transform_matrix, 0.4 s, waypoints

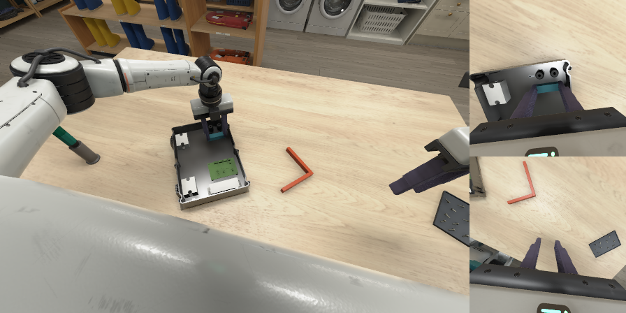R 370 -300 218, 0 0 -100, 34 -94 0, 36. L 548 195 33, 0 0 -100, 50 -86 0, 55. Base. Camera 138 17 563, 53 13 -84, 24 -97 0
right matrix: 0.940 0.342 -0.001 0.370 0.342 -0.940 0.002 -0.300 0.000 -0.002 -1.000 0.218; gripper: 0.036
left matrix: 0.865 0.502 0.003 0.548 0.502 -0.865 0.001 0.195 0.003 0.001 -1.000 0.033; gripper: 0.055
base: 0.000 0.000 0.000

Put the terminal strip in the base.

left matrix: 0.865 0.502 0.002 0.549 0.502 -0.865 0.000 0.195 0.002 0.001 -1.000 0.034; gripper: 0.070
